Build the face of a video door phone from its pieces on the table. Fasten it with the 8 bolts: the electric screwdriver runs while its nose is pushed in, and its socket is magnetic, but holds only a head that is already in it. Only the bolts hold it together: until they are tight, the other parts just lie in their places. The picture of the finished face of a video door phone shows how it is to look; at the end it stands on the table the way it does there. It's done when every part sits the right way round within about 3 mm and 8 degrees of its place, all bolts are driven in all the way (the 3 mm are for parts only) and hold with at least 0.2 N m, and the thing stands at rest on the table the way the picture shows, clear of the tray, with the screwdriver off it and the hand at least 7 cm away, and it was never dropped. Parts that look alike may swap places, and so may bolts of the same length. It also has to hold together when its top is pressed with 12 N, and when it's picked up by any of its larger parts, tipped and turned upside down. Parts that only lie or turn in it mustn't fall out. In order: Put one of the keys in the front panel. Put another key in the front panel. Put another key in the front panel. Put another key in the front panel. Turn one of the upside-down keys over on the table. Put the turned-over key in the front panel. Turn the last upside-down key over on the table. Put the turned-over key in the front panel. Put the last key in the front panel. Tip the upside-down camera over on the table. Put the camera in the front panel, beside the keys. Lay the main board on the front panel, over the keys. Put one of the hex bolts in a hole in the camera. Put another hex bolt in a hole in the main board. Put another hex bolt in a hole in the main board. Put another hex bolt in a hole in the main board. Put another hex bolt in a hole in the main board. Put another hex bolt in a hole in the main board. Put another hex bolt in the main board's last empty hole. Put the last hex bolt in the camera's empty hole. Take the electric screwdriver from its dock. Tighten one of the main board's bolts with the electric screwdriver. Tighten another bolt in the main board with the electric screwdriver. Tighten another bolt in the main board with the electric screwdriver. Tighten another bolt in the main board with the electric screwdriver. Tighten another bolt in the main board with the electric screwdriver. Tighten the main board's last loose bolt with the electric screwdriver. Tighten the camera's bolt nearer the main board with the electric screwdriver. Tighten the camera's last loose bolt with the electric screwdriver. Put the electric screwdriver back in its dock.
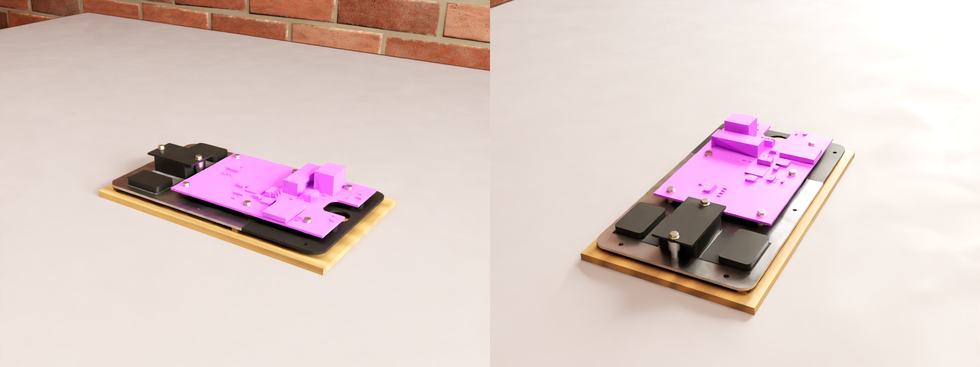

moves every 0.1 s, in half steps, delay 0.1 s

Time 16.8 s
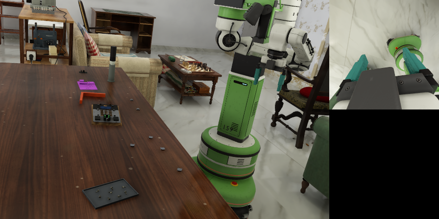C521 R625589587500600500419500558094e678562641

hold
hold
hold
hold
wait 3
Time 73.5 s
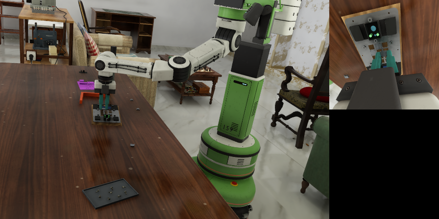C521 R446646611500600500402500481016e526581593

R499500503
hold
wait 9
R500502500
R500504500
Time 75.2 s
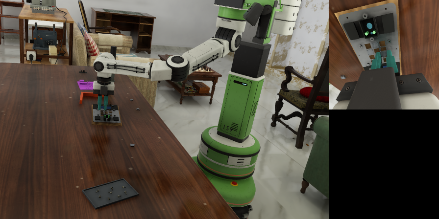C521 R444648612500600500402500481016e525582594

R500514500
R498510501
R500508500
R500506500
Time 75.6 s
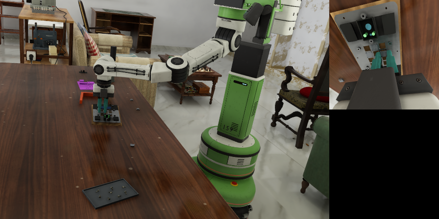C521 R444652612500600500402500481016e525583595

R500504500
R500502500
R500502500
hold
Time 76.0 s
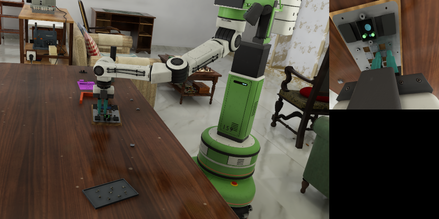C521 R444653612500600500402500481016e525584595

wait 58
R500498500500500500515
R500498500500500500505
hold
hold
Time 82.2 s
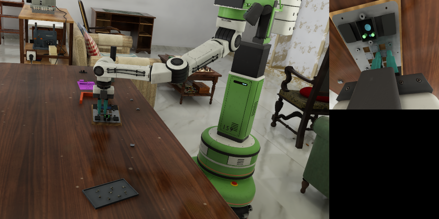C521 R444653612500600500402500481018e525584595

hold
R502492499
R503486497
R508476488
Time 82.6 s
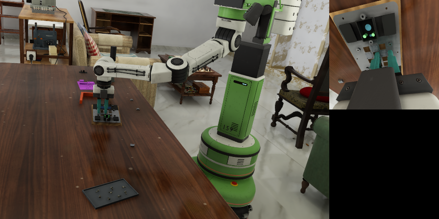C521 R445652612500600500402500481021e525584595

R517472473
R527468454
R534472441500500500523e538484461
R542476429
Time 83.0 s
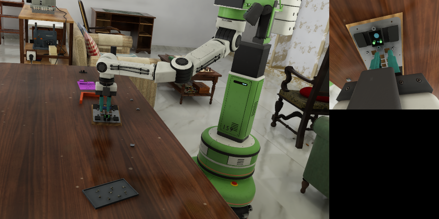C521 R449646605499600500402499481021e529582591

R547484420
R549492415
R549496415e552494463
R550500412
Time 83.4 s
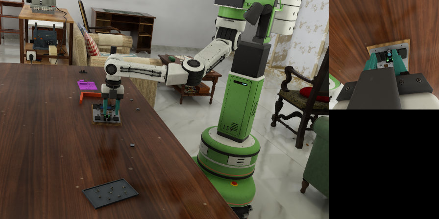C521 R458643590499600500402499481041e540580582

R550500412
R551500414
R551500414e547492476
R551500414
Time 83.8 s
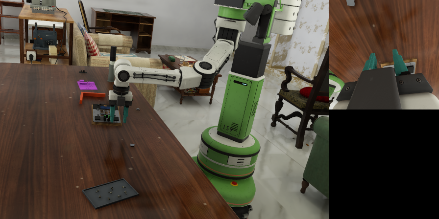C521 R470643570499600500402499481044e551580576

R551500414
R548506413
R546510418
R540510429
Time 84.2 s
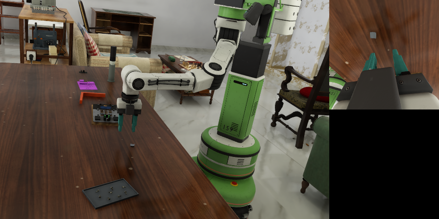C521 R479644553500600500402500481044e559579572

R533510443e514494492
R523510460
R515506474
hold
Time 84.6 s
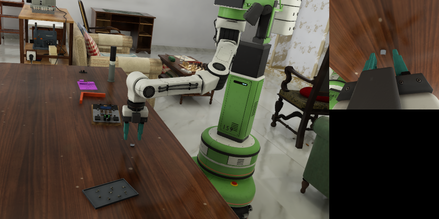C521 R487646540499600500402500481044e563578571

hold
hold
hold
hold
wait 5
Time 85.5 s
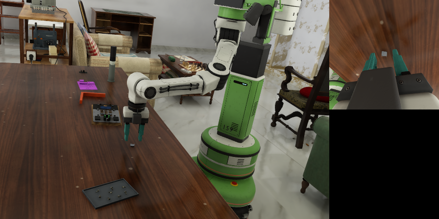C521 R487647540500600500402500481044e563578570

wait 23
R500500500500500500483
R501502502500502500500
R500508504500510500500
R499514509500518500500
R499520513500526500500
R500522515500528500500
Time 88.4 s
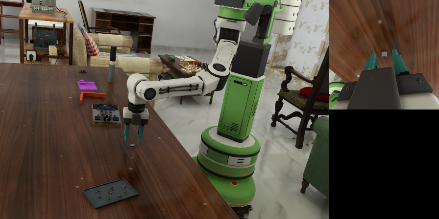C521 R487648540500600500401500488037e563579571

R500520511500522500500
R500518506500512500500
R499516503
R498514501
